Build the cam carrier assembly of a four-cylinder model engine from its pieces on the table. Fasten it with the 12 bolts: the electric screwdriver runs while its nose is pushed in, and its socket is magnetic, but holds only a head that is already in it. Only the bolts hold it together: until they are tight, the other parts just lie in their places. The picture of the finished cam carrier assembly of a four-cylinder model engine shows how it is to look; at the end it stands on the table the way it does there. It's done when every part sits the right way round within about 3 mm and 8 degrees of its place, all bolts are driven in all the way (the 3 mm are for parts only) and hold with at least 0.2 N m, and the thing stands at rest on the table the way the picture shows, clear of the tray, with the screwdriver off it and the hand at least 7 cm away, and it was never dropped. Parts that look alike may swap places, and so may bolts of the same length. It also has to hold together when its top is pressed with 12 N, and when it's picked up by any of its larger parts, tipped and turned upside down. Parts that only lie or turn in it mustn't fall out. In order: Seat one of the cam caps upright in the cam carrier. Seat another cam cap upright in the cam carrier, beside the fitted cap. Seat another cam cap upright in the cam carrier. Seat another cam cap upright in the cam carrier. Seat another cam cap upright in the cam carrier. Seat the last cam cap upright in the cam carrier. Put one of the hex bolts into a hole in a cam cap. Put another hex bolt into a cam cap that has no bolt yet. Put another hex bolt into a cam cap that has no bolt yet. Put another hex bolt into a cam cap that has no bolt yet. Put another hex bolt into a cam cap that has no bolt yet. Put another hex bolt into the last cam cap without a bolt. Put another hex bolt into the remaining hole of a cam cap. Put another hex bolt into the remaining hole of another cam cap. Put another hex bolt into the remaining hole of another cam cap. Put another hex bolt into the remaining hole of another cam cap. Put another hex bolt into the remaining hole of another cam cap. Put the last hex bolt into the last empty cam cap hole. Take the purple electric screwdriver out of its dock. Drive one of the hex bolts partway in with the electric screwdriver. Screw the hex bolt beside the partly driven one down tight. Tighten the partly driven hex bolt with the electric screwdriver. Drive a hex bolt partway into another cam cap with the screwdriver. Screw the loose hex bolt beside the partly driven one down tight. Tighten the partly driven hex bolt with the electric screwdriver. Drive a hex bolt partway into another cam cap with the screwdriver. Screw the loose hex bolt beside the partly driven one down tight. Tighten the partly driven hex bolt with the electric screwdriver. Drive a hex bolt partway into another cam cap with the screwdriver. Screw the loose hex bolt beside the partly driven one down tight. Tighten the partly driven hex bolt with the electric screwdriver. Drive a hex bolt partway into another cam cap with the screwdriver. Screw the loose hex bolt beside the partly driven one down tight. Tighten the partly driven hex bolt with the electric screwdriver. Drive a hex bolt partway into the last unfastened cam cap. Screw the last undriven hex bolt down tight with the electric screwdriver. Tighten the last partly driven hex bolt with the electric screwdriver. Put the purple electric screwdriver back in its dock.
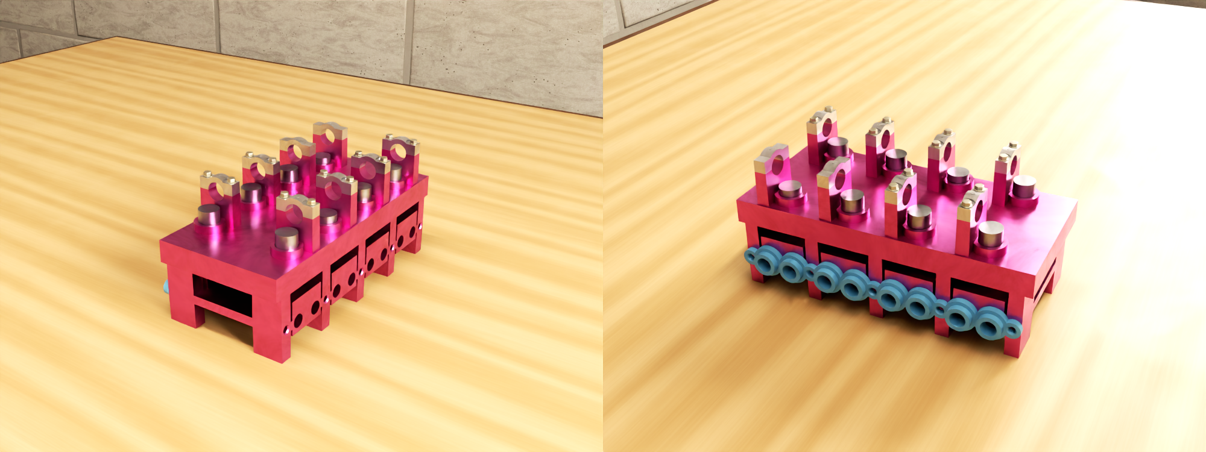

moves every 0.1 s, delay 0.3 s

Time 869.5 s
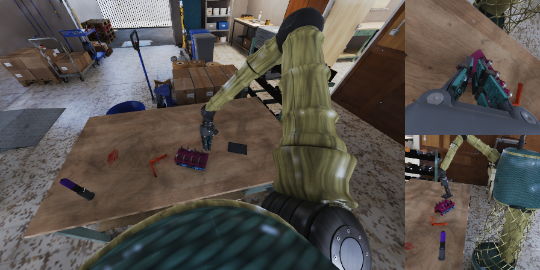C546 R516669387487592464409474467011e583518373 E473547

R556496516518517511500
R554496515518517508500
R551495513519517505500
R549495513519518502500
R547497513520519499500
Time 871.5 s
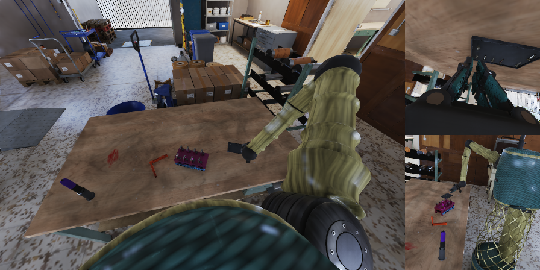C547 R586699405529565570408499538011e616550370 E473547

hold
R499500501500500500500
hold
hold
hold
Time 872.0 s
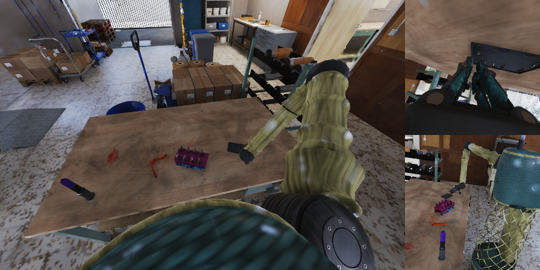C546 R586700405530564570408500539011e614552372 E473547

hold
hold
hold
hold
hold
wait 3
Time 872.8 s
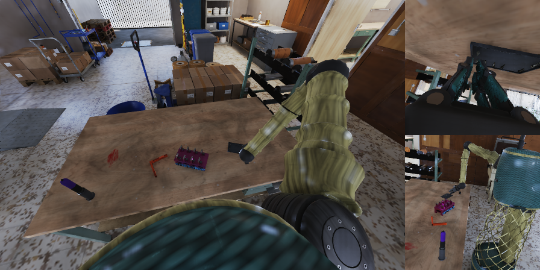C546 R586700406530564570408500539011e614552372 E473547

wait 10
R499500500
R499502500499500498500
R499504500498500497500
R498505500498500496500
R499505500499500496500
R499503500499501496500
R499501499499501497500
R498501499499500497500
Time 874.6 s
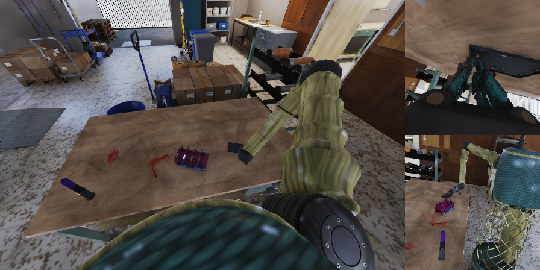C546 R585703406534564569408506539011e609553375 E473547

hold
hold
R500500500
R499500500
hold
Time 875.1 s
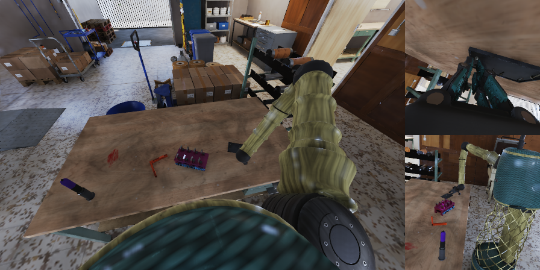C546 R585703406536564568409510539011e605554377 E473547

R498499500
R498499501
hold
R498500500
R498500500500500501500e504501498
R499500500501500502500
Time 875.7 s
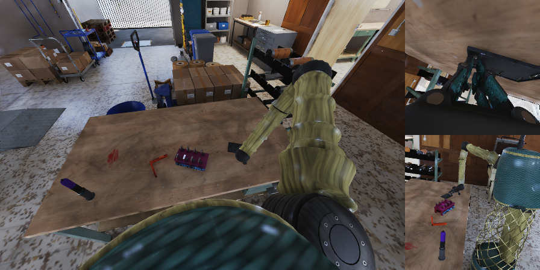C546 R584703406536564568409510539011e605554377 E473547

R500500500501500504500
R500500500502500504500
R500500499502500504500
R500501499502500504500
R500500500501500503500
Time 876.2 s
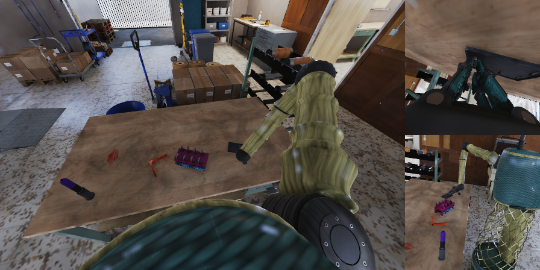C546 R584703407533564569408505540011e608554376 E473547

R500500499501500502500
hold
R500501499
hold
R500501500
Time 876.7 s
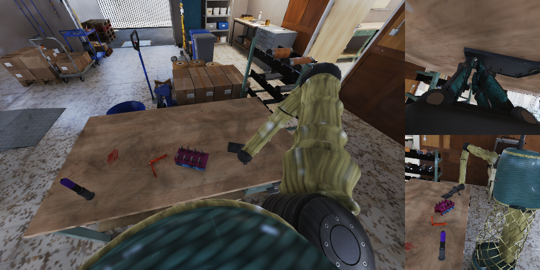C546 R584704406530564570408500540011e612555374 E473547

R500500500
hold
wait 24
R500499500500500500496
hold
hold
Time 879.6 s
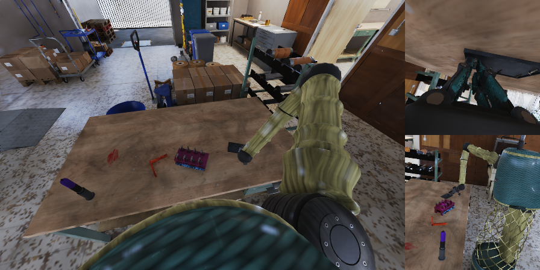C546 R584704406530564570408500540010e612556374 E473547

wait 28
R499499500
R499496500
R497492499499499500500
R494487498497498501500
R487482497495496502500
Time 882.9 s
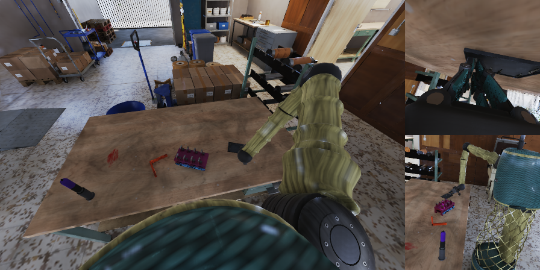C546 R584703406530564570408500540006e612555374 E473547

R479477495492494503500
R470475493488492504500
R463475491484490505500e484454494
R458475490482488504500
R455475491481487504500
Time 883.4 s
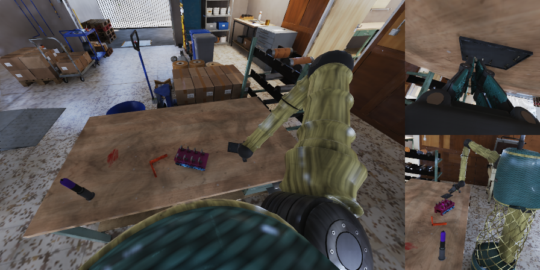C546 R575694404521574564405500531006e611540371 E473547

R456477492481488503500e449449499
R459479494483489502500e448456499
R462482494484490502500
R467485495486491501500
R471487495487492500500
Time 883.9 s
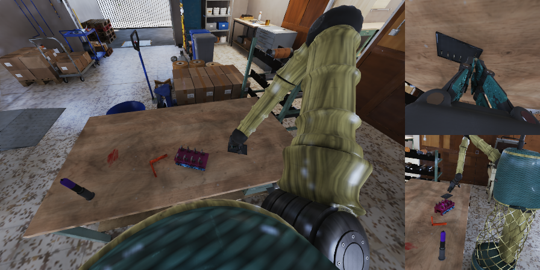C546 R554681400504591540400500510006e590515370 E473547

R473488495488493500500
R474487495489493500500
R474488495490493500500
R474489496490493499500
R474490496490493499500
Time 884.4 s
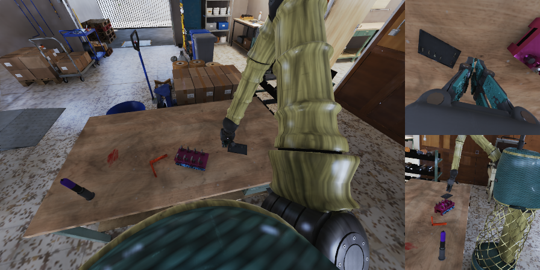C546 R538675397499598519400500495006e552500368 E473547

R473491494489493498500e428500482
R466491493486491497500e429505480
R459492493483489496500
R452496493482488495500
R447502491481487495500
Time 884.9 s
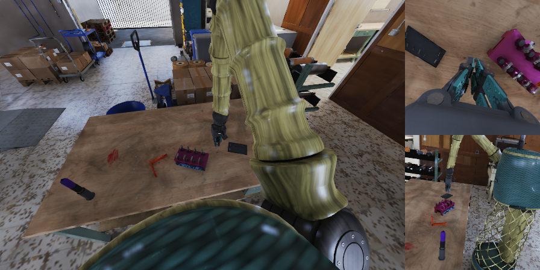C546 R523669395500600498402500481006e511497359 E473547

R446509490481487494500
R448513489482488493500e454538493
R452517490484489493500e477533504
R459517491486490494500e490530511
R470516493490493495500e496525512
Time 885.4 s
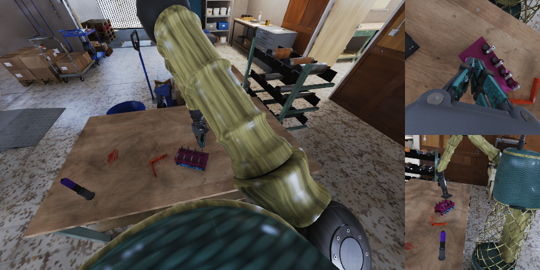C546 R496671390515593466409500459006e478512350 E473547

R480513495493495497500e501518511
R489510496
R496506498499499500500
hold
R499501500
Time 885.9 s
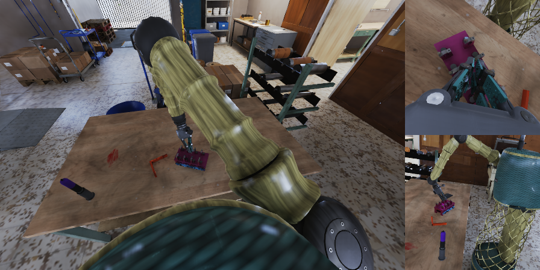C546 R481678386528584454414500448006e475524354 E473547

hold
hold
hold
hold
hold
hold
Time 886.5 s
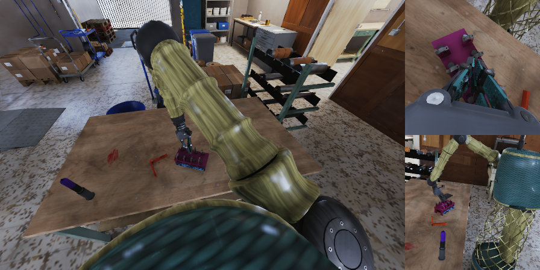C546 R481679386528584454415500448006e475525355 E473547

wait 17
R501500499
R502501497
R502502496
R503503496
R503503496
R503504496
R502504496
R501502497
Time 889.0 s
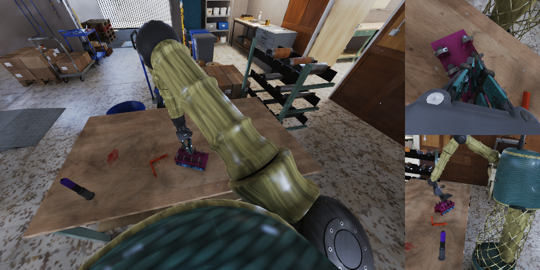C546 R482680385528584454414500448006e475525355 E473547

R500501498
R500501499
R500502500
hold
R500501500
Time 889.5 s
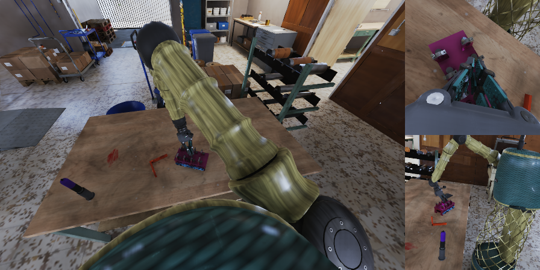C546 R483681383528584454414500448006e475526355 E473547

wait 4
R500501499
hold
R500500500
hold
hold
hold
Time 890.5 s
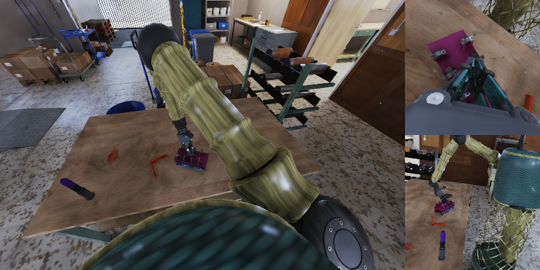C546 R483682383528584454415500448006e475526355 E473547

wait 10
R499500500
hold
R499500498
R500500498
R502500499
R502500501
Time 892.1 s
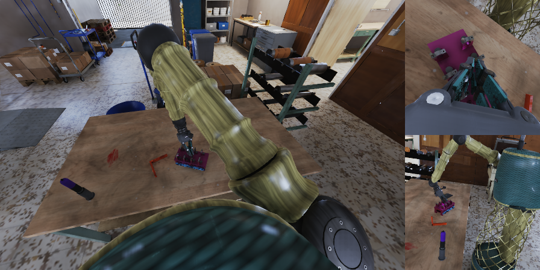C546 R483682383528584454415500448007e475526355 E473547

R500500502
hold
R498500499
R499500498
hold
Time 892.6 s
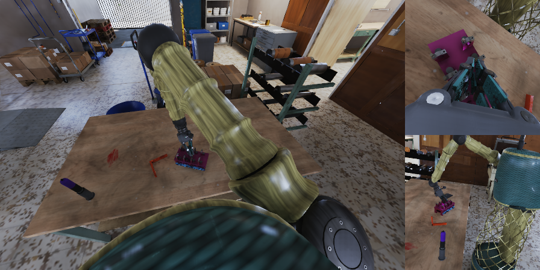C546 R483682384527584454414500448006e475526356 E473547

R501500500
hold
hold
hold
hold
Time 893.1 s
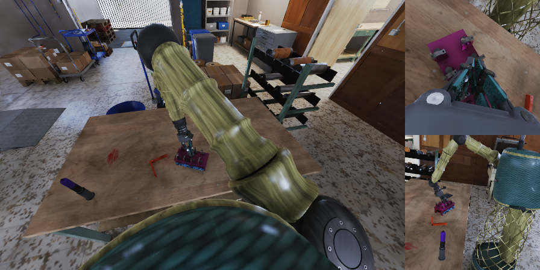C546 R483682383528584454415500448006e475526356 E473547

R500501500
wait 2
R500501499
hold
R500502500
R500502501
R500502500
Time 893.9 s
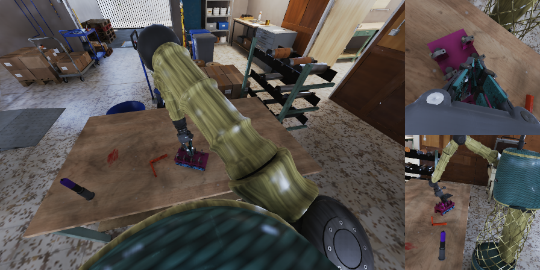C546 R483683383528584454415500448006e475527356 E473547

R500501500
R500501500
R500501500
hold
hold
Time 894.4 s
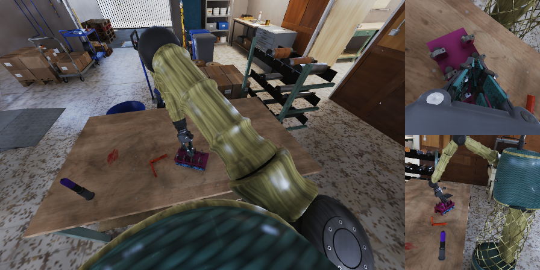C546 R483684384528584454415500448006e475528356 E473547

R500500500
R500501500
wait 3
R500502499
hold
R500500500
R500500500500500500500
hold
hold
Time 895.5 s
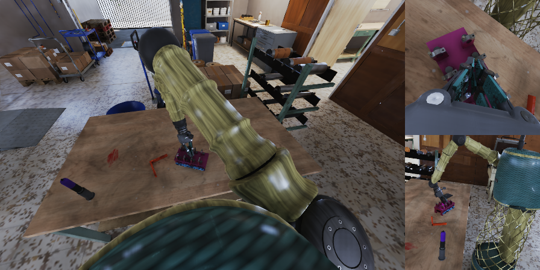C546 R483684384528584453414500448006e475528356 E473547

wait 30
R499500499
R499501499
hold
hold
R501501499
R500501499
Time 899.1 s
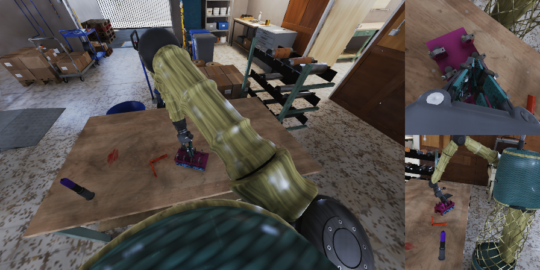C546 R483685383528584454415500448006e474529357 E473547

hold
R499501499
hold
R499501499
R499501499
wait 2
R500501499
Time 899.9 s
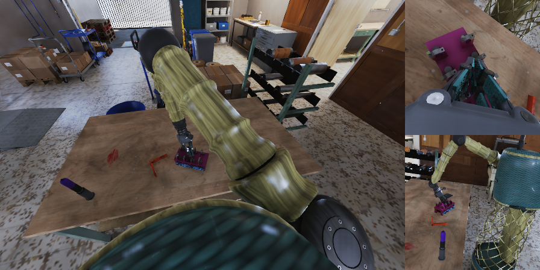C546 R483685383528584454415500448007e474529356 E473547

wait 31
R500501499500500500505
hold
hold
hold
hold
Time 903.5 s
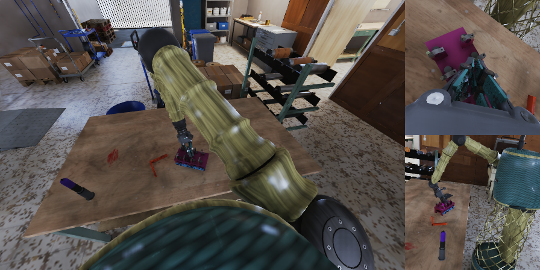C546 R483685383528584454415500448013e474529356 E473547

hold
R500500500
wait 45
R500498500
R500495500
R500490500501500500500
R501485500
